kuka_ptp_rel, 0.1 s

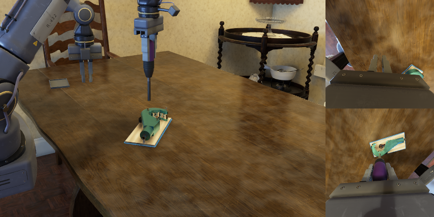R joints -28 49 -7 57 -13 82 83, 567 -33 231, 0 0 -100, -85 -53 0, 35. L joints -34 30 -32 108 -6 48 80, 433 171 123, 0 -1 -100, 94 -34 0, 13. Torso joints 456. Base. Camera -16 -1023 511, 50 78 -37, 84 -54 1

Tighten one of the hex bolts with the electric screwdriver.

R: PTP_REL {A1 0.02, A2 0.47, A3 -0.21, A4 0.07, A5 -0.02, A6 -0.35, A7 0.49}
R: GRIP(0.7)
